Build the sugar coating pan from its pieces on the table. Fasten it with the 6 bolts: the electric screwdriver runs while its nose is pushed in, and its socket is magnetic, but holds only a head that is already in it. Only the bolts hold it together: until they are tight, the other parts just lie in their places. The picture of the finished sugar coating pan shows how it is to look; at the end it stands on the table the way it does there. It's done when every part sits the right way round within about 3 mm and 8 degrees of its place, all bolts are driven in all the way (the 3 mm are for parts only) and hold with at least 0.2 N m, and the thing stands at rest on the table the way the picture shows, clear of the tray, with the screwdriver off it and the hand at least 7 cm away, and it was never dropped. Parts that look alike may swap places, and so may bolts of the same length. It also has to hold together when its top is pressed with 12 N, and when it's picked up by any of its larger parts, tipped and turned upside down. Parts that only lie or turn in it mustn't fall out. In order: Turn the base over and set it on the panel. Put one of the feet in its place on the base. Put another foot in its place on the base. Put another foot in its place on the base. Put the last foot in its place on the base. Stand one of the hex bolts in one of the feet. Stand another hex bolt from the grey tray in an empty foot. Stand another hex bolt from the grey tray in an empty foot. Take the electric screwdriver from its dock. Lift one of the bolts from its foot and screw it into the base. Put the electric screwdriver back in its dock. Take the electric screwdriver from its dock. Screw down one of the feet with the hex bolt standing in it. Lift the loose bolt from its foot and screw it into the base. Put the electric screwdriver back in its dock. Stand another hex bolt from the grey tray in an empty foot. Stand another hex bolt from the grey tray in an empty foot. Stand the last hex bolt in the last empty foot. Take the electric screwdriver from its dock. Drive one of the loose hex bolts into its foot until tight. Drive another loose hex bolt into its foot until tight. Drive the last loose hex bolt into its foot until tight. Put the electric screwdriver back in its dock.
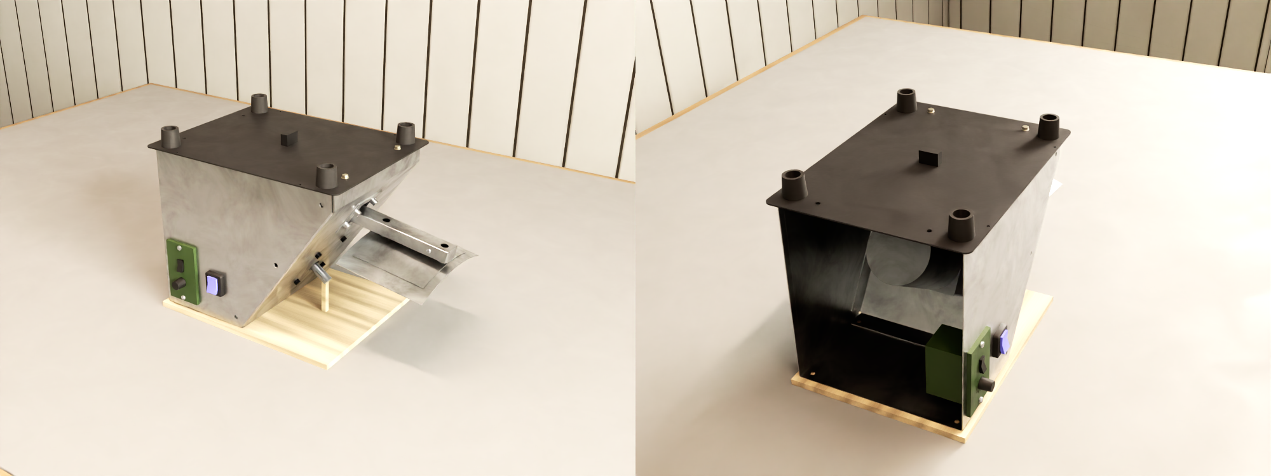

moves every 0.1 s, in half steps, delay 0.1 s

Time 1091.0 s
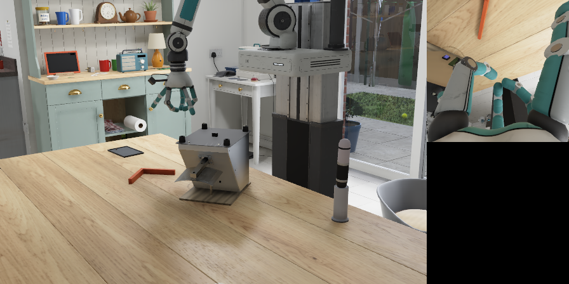C515 R465590716501600500573500568015t500485633i612464630m509512632r491513633l388464630e511435724

R434538561502520501500
R434540561502520501500
R432542560502520501500
R432540560502520501500
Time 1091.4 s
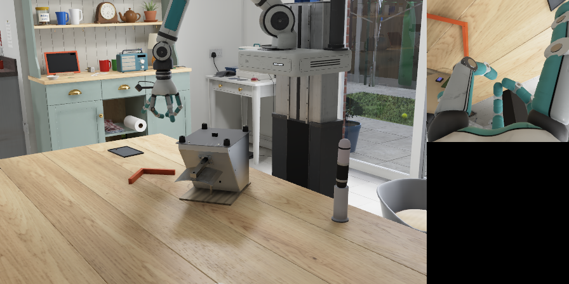C515 R450599729501600500582500557015t500485633i612464630m509512632r491513633l388464630e499445731

R434540561502520501500
R434540564501520503500
R433542563501518503500
R434540561502518501500
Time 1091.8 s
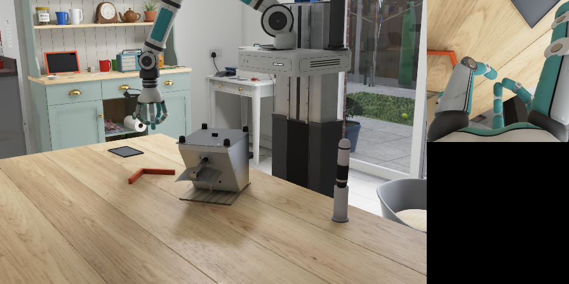C515 R435608743501600500590500544015t500485633i612464630m509512632r491513633l388464630e488456739

R435540560502518501500
R437540561501518503500
R437540561501518503500
R434538561501518503500
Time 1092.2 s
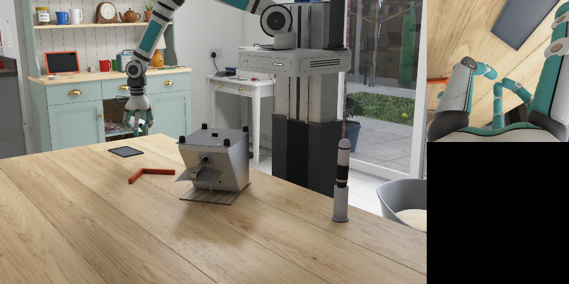C515 R419619757500600500596500529015t500485633i612464630m509512632r491513633l388464630e479474748

R432538560502516501500
R432540560500514500500
R433540559501512503500
R439538558501512503500
